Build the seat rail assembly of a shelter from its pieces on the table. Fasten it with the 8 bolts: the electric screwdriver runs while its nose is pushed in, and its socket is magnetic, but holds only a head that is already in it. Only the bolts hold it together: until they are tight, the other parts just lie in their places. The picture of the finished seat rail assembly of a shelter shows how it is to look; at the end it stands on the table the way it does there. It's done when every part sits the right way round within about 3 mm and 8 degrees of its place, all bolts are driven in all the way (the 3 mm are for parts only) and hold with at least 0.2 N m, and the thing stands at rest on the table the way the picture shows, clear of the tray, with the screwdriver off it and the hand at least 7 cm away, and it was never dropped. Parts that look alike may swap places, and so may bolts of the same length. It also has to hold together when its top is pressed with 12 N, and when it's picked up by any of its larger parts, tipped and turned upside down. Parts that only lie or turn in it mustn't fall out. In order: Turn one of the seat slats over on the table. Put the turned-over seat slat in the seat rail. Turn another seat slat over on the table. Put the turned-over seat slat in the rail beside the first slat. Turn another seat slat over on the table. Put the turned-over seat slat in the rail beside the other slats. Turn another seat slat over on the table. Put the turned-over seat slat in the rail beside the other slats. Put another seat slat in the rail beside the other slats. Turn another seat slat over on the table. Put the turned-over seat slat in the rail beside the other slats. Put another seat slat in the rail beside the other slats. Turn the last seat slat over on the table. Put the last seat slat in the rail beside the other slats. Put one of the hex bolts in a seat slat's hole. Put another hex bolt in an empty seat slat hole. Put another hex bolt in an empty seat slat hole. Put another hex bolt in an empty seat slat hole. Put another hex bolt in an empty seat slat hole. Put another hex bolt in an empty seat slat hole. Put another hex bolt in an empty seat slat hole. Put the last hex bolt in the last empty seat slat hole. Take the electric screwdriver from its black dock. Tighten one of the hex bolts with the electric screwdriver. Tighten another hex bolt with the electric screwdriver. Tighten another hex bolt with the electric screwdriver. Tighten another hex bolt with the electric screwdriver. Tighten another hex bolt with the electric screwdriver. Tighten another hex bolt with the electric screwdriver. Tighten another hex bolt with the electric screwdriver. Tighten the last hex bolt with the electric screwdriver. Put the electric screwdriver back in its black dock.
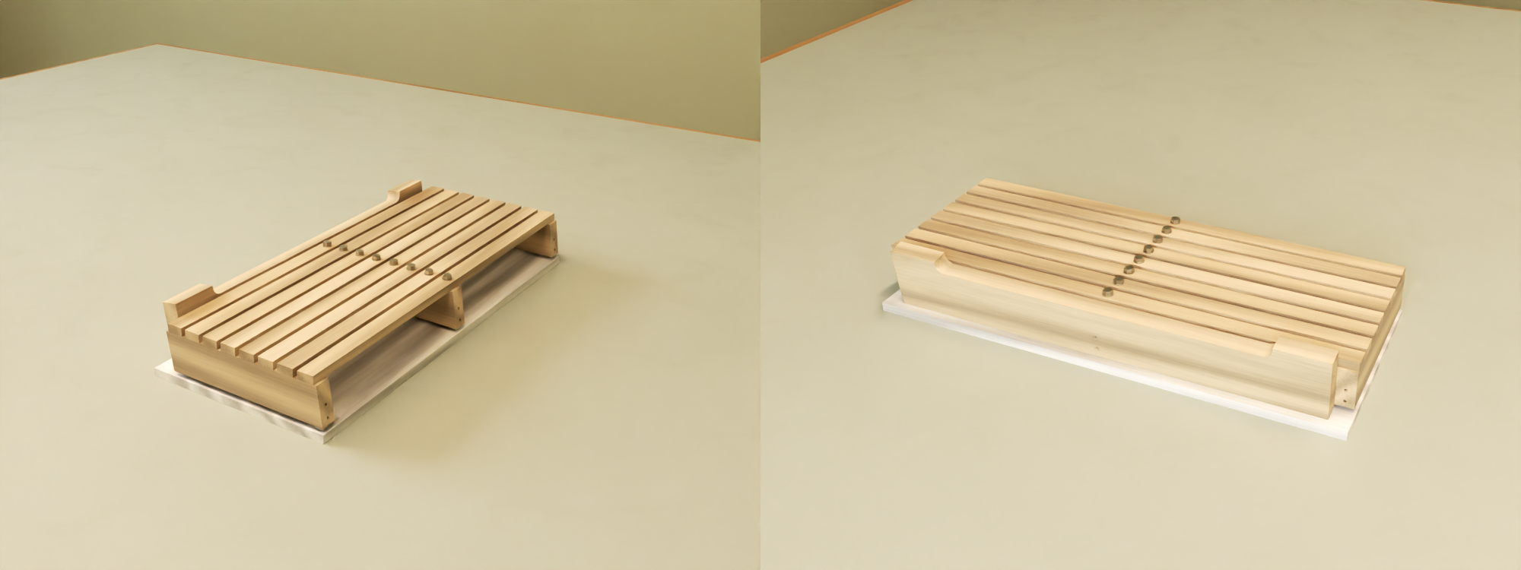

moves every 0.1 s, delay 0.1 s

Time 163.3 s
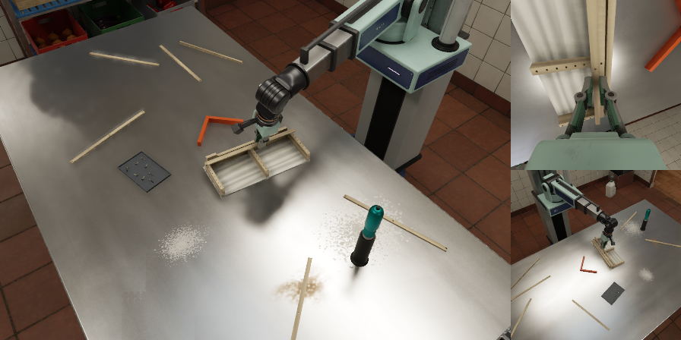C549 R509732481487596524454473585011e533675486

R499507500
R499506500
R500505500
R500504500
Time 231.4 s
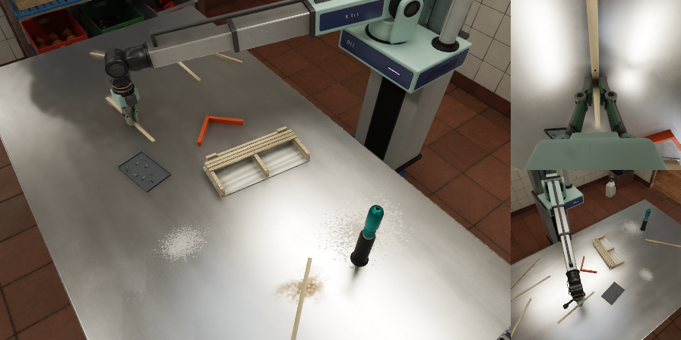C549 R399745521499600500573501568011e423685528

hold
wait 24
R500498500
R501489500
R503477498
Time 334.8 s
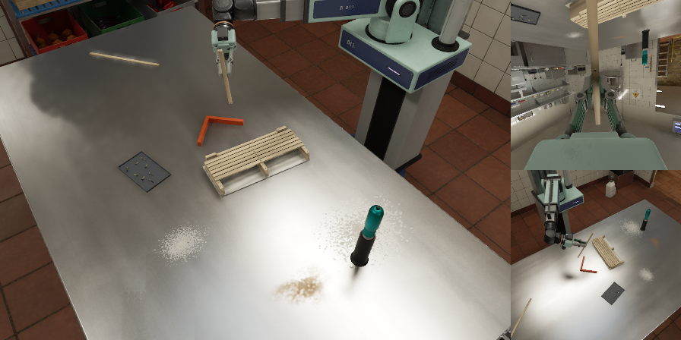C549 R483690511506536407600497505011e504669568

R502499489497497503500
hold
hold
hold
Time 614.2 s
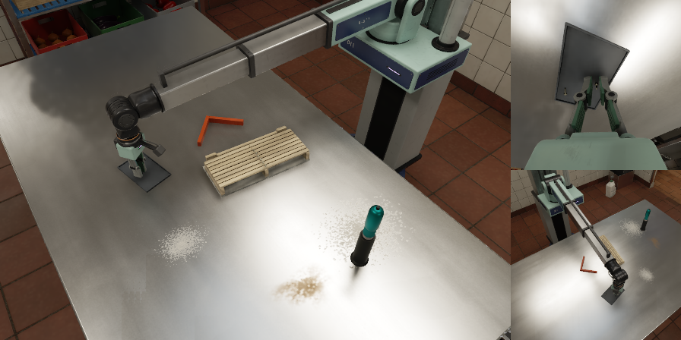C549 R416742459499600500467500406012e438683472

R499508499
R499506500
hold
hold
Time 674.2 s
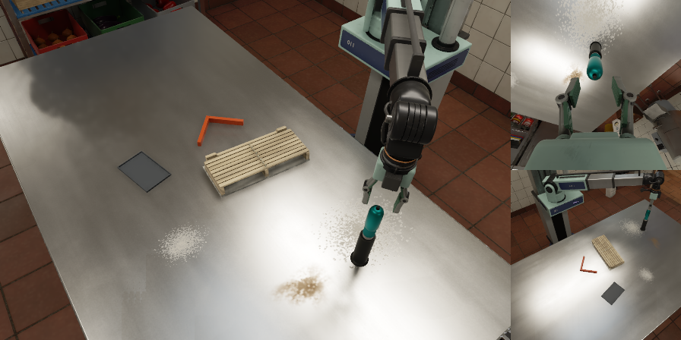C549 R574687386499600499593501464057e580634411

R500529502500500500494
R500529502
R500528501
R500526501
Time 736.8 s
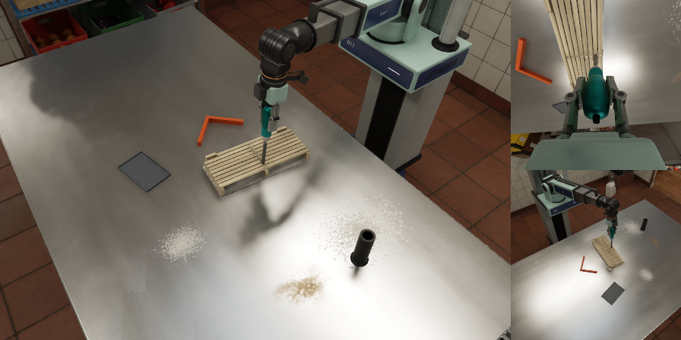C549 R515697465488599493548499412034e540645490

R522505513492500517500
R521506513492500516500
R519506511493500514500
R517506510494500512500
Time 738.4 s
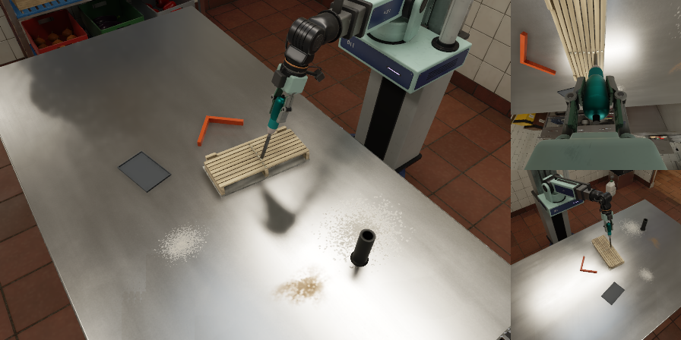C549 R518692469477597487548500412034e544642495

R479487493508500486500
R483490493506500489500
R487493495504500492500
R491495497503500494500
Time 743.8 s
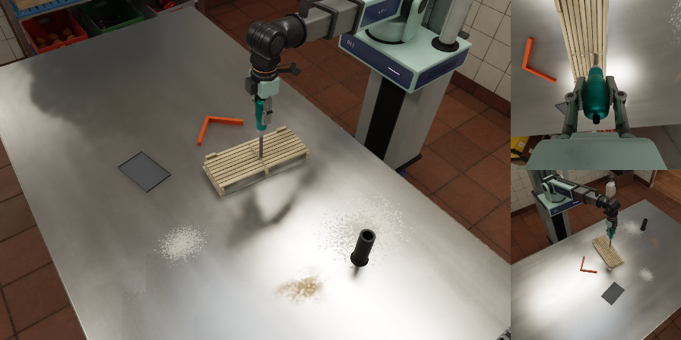C549 R510693466497600498548499412034e528640486

R500504500
R500502500
hold
R500500500
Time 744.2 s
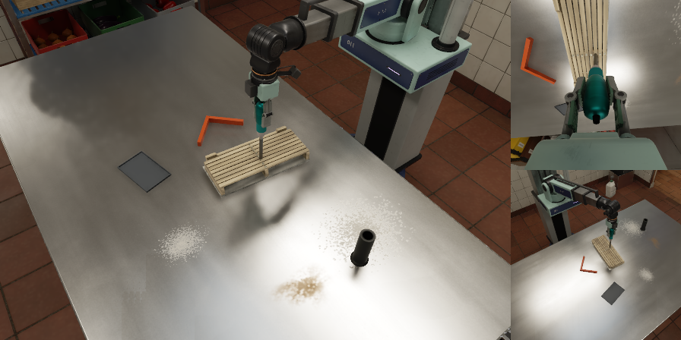C549 R510694466497600498548499412034e528642486

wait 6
R500498499
hold
R501498499
R501499500
hold
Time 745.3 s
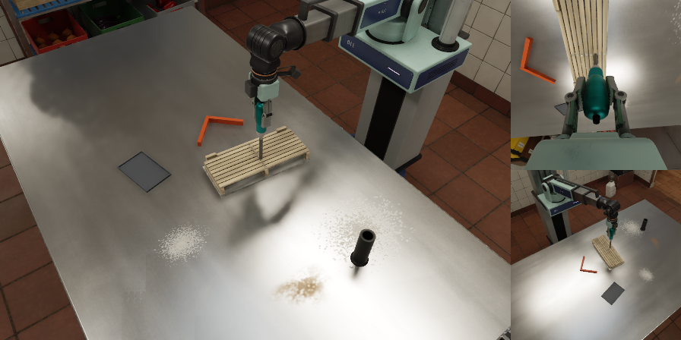C549 R510694466497600498548499412034e528642486

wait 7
R500500500
R500502500
R500504500
R500505500
R500505500
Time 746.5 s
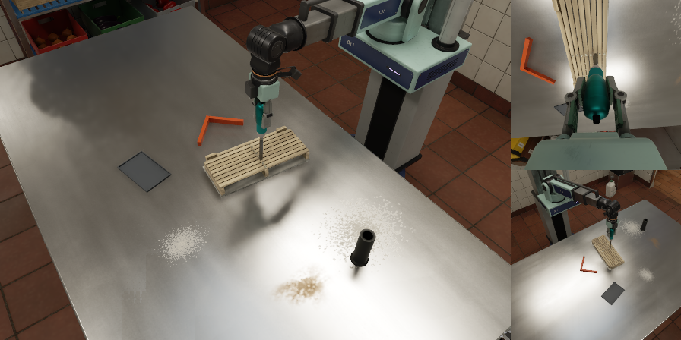C549 R510695466497600498548499412034e528642486

hold
hold
hold
R500503500
hold
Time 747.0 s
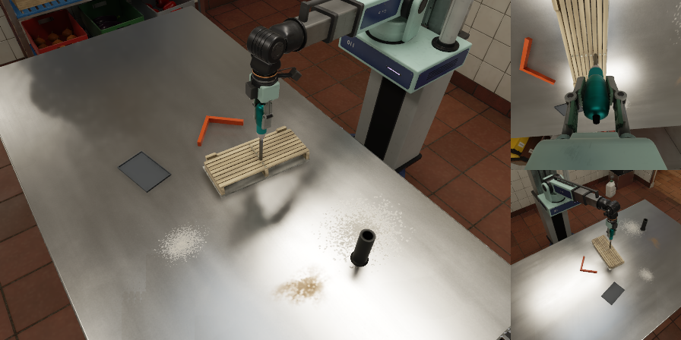C549 R510696466497600498548500412034e528643486

hold
hold
R500503500
hold
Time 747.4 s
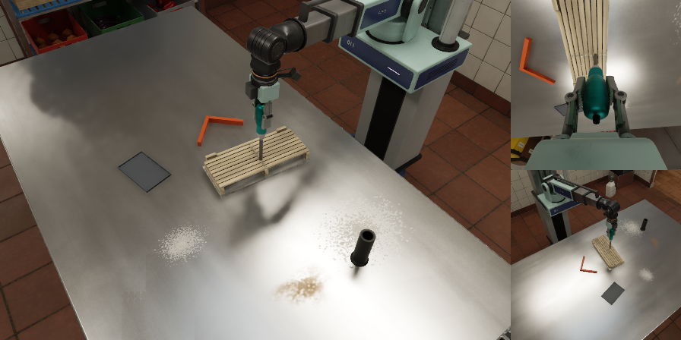C549 R510696466497600498548500412034e528643486

R500504500
hold
hold
hold
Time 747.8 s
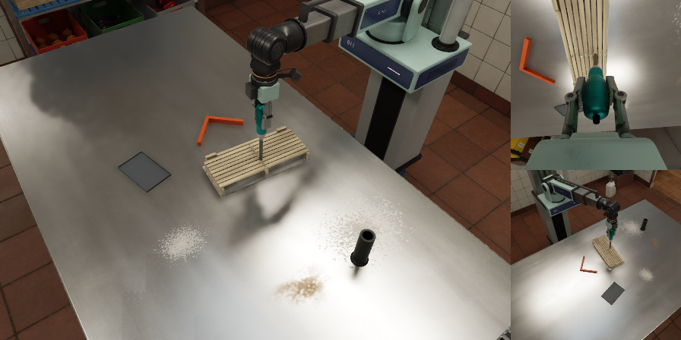C549 R510696466497600498548499412034e528643486

hold
hold
hold
hold
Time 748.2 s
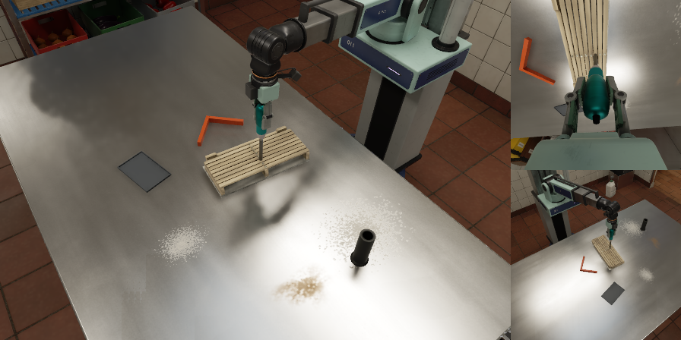C549 R510696466497600498548499412034e528643486

hold
hold
R501504500
hold
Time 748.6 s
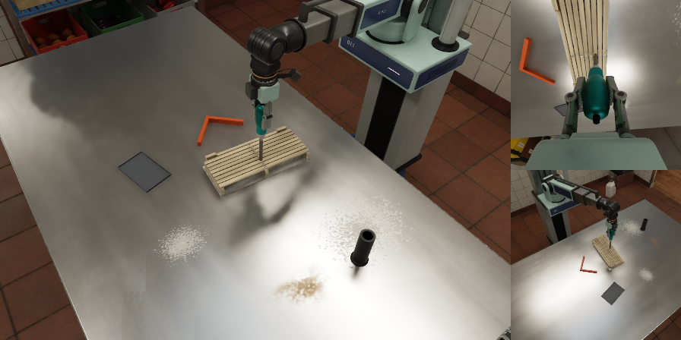C549 R510696466497600498548499412034e528643486

R500505500
hold
hold
R500504500
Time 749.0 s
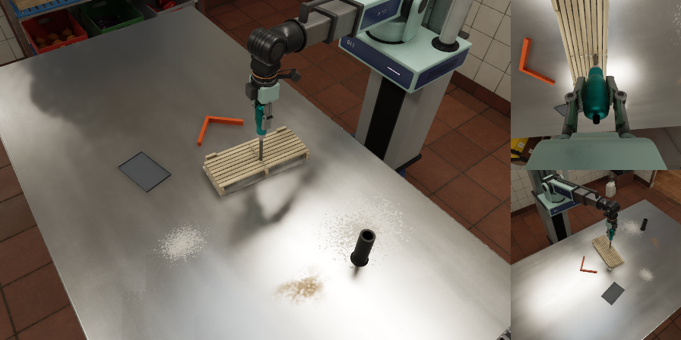C549 R510697466497600498548499412034e528644486

hold
R501505500
hold
hold
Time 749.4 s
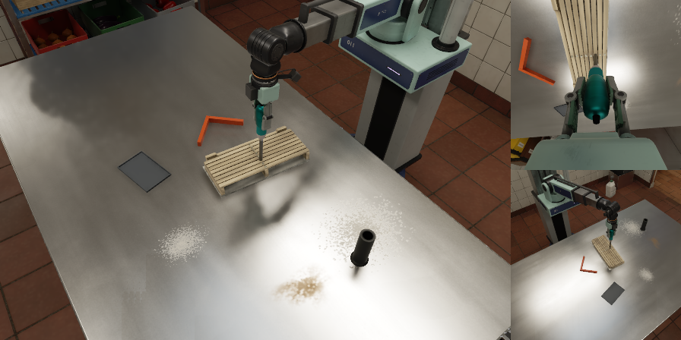C549 R510697466497600498548500412034e529644486

hold
R500504499
R500505499
hold
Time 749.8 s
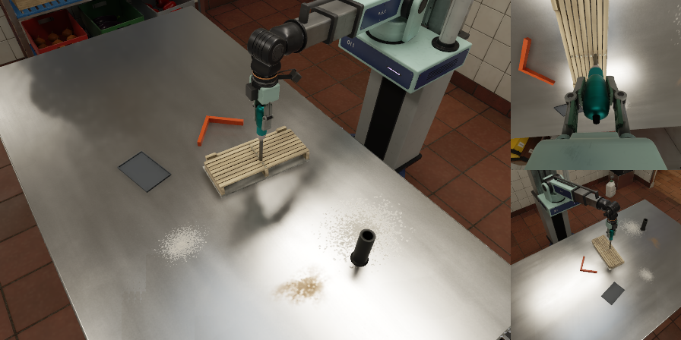C549 R510697466497600498548500412034e529644486

R500505500
hold
hold
hold
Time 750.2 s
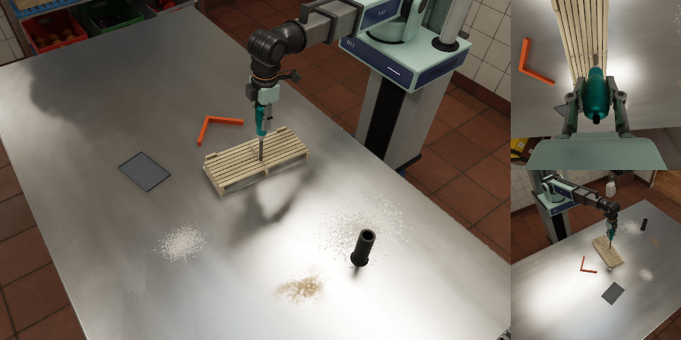C549 R510697466497600498548500412034e529644486

R500505500
hold
hold
hold
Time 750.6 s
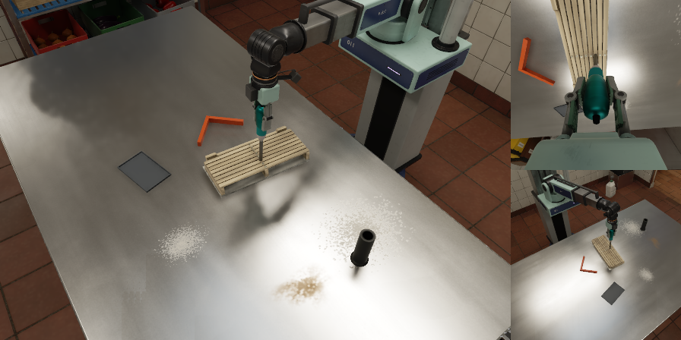C549 R510697466497600498548500412034e528644486

R500505500
hold
hold
hold
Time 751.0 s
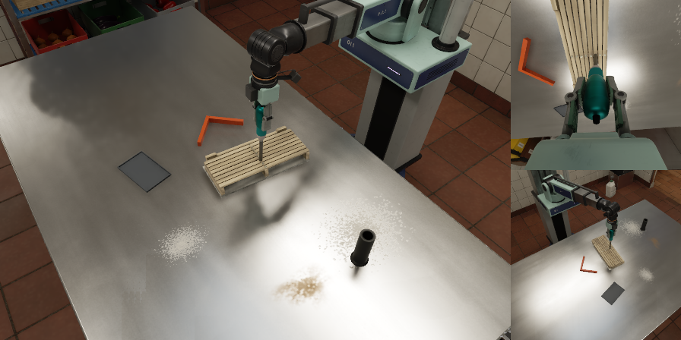C549 R510697466497600498548499412034e528645486

R500505500
hold
hold
R501505500
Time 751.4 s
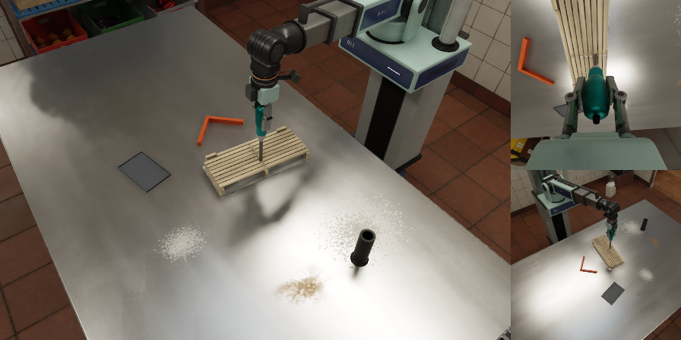C549 R510698466497600498549499413034e528645486

hold
hold
hold
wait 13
R500503499
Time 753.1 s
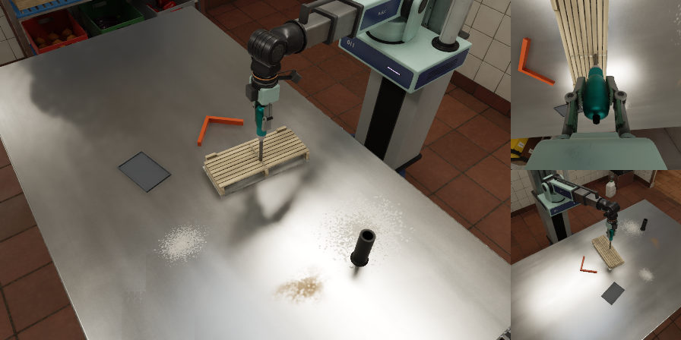C549 R510698466497600498548500412034e529645486

R500500499
R502499500501500501500
R506500500500500503500
R512501500500500507500
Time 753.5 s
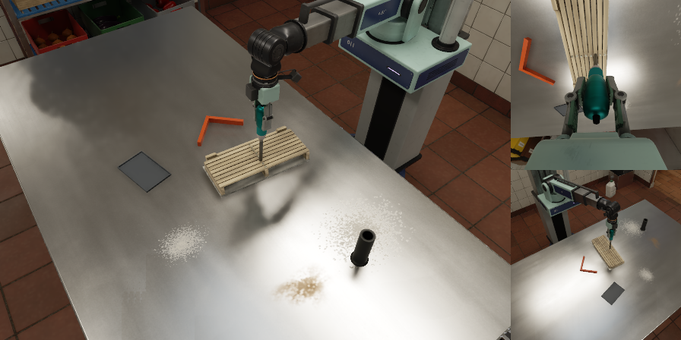C549 R510697466496600498548500412034e529644486

R517502500500500511500
R521503499500500515500
R524505499501500517500
R525506499500500518500
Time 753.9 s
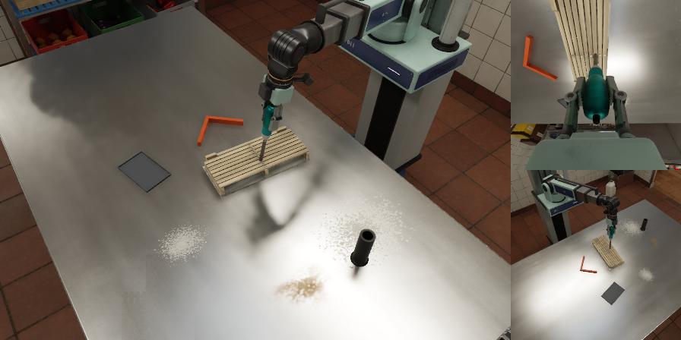C549 R517697466479598499548509412034e544646486

R525507499500500518500
R523508499500500516500
R521508499500500514500
R516507500500500511500
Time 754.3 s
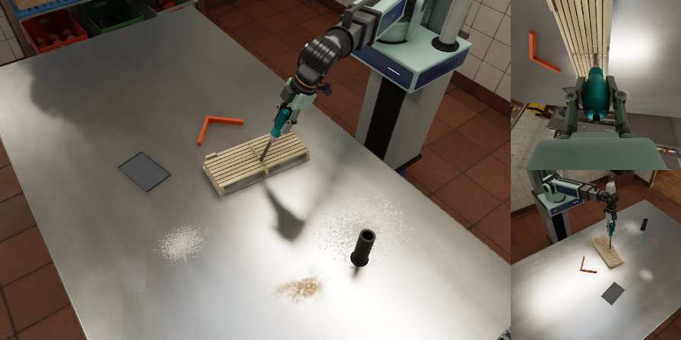C549 R525699465459591499544519412034e561651488

R512505500500500508500
R508499500
R504491500
R497486501500500498500
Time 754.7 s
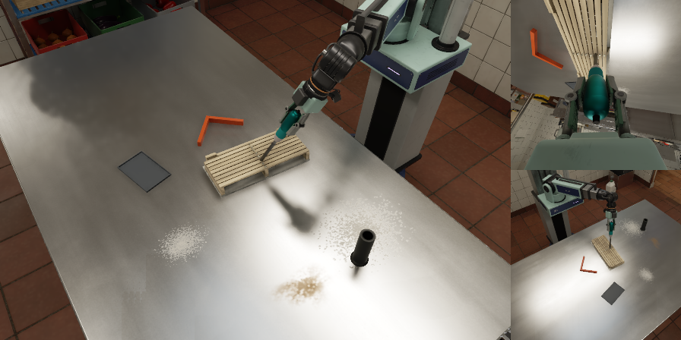C549 R528700465453588499543522413034e567653488

R489484502499500494500
R480486504499500488500
R471486506499500483500
R467486506499500480500
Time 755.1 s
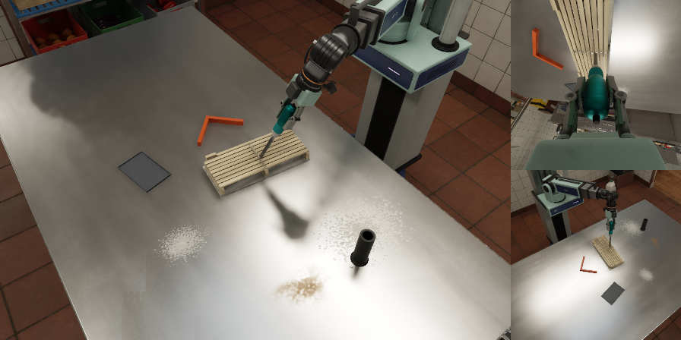C549 R523695467464593499545516412034e557646489

R466486506499500478500
R468486505499500480500
R472487505500500482500
R478489504500500487500
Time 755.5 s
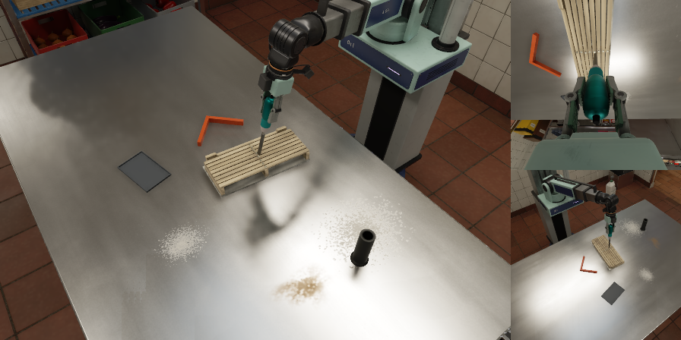C549 R512691469487599498548504412034e536639489

R485491502500500491500
R491494501500500495500
hold
R498498500500500499500
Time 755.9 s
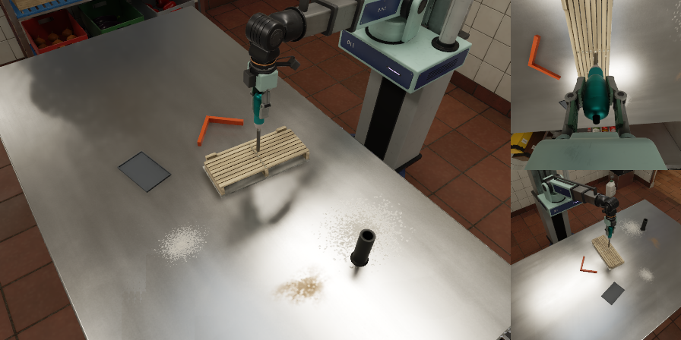C549 R508689469496600498548500412034e527637488

hold
hold
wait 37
R501502501
R502505501
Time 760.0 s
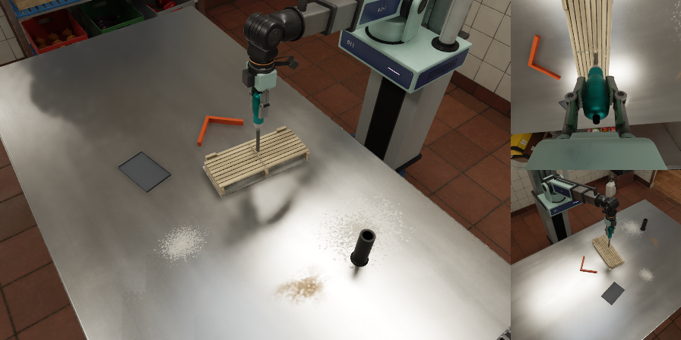C549 R508689469496600498548500412034e527637488

R502507500
R501508499
R501508499
R501507500
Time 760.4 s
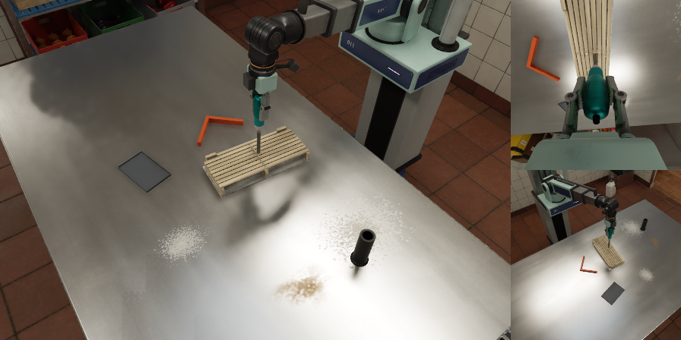C549 R508691469496600498548500412034e528639488

R501506501
R501505501
R500504501
R500503500
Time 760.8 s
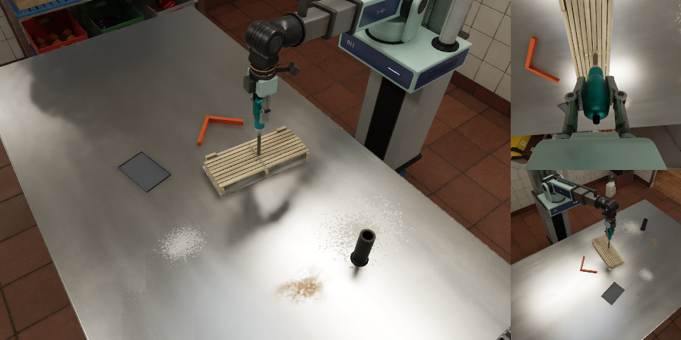C549 R508694469496600498548500412034e528641488

hold
hold
hold
hold
hold
hold
hold
hold
hold
hold
R500499501
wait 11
R500500500
R500502500
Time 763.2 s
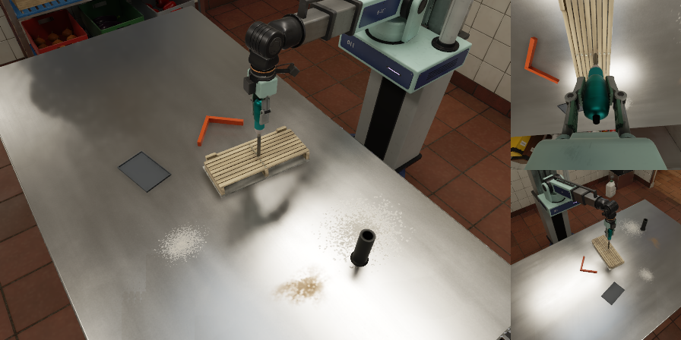C549 R508694469496600498548500412034e528642489

R500504500
R500505500
R500505501
hold
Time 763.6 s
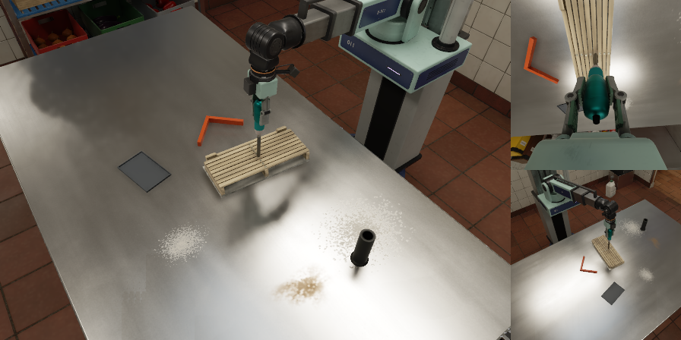C549 R508695469496600498548500412034e528642489

R500502500
hold
R500502500
R500503500
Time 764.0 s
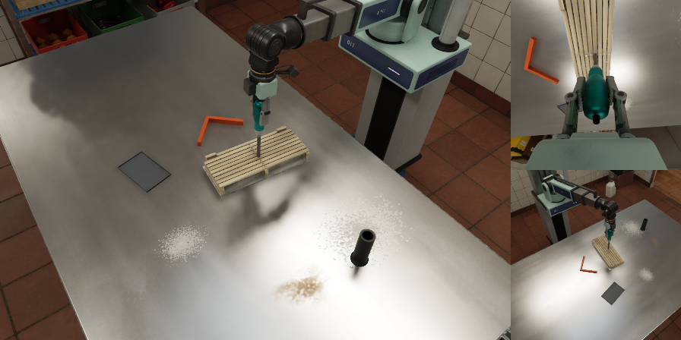C549 R508695469496600498548500412034e528643489

hold
R500503500
hold
hold
R500503500
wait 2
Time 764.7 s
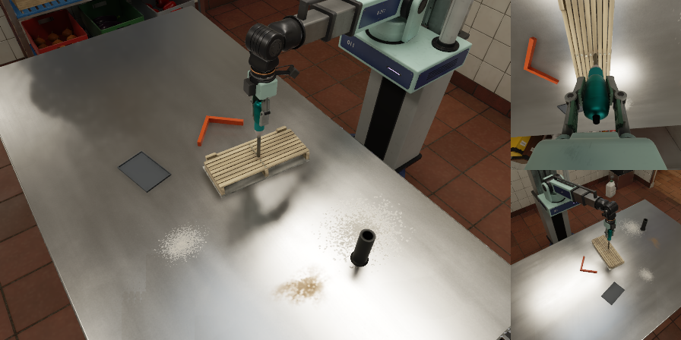C549 R508696469496600498548500412034e528643489

hold
hold
hold
hold
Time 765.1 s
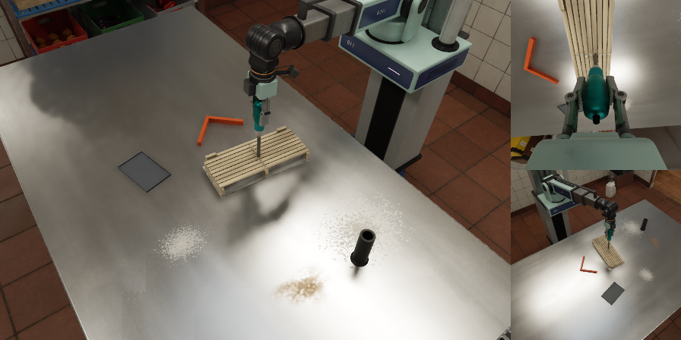C549 R508696469496600498548500412034e528643489

hold
hold
R500503500
R500504500
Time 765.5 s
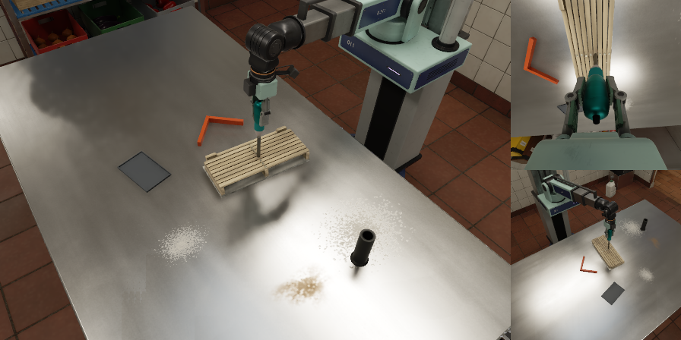C549 R508696469496600498548500412034e528643489

hold
R500504500
R500504500
R500505500
